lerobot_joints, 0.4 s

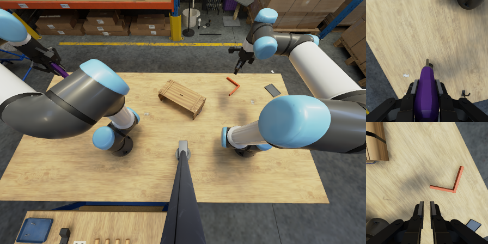R joints -7 -10 112 102 89 -62, 482 -331 261, 0 1 -100, 83 -56 -1, 11. L joints -56 -18 102 84 90 15, 374 641 365, 1 -1 -100, -94 33 -1, 28. Camera -103 0 839, 38 0 -93, 1 -100 0
{"right_j1.pos": -6.6, "right_j2.pos": -10.1, "right_j3.pos": 112.0, "right_j4.pos": 101.8, "right_j5.pos": 89.2, "right_j6.pos": -62.2, "right_grip.pos": 13, "left_j1.pos": -55.8, "left_j2.pos": -17.8, "left_j3.pos": 102.0, "left_j4.pos": 83.5, "left_j5.pos": 89.9, "left_j6.pos": 15.0, "left_grip.pos": 33}

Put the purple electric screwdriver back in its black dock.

{"right_j1.pos": -6.5, "right_j2.pos": -10.1, "right_j3.pos": 111.9, "right_j4.pos": 101.8, "right_j5.pos": 89.3, "right_j6.pos": -62.1, "right_grip.pos": 13, "left_j1.pos": -60.0, "left_j2.pos": -10.2, "left_j3.pos": 97.7, "left_j4.pos": 86.9, "left_j5.pos": 89.9, "left_j6.pos": 10.8, "left_grip.pos": 0}
